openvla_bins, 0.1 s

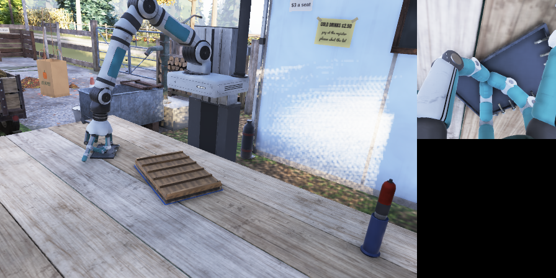R -478 56 1308, -15 93 32, 98 10 18, 2, tips 0 -7 132, 107 -35 134, 6 5 133, -7 8 133, -107 -35 134. Base. Camera 1293, 5 -94 -34

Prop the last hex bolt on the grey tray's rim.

128 128 128 128 128 128 0 128 128 128 127 128 129 128 128 128 128 128 128 128 128 128 128 128 128
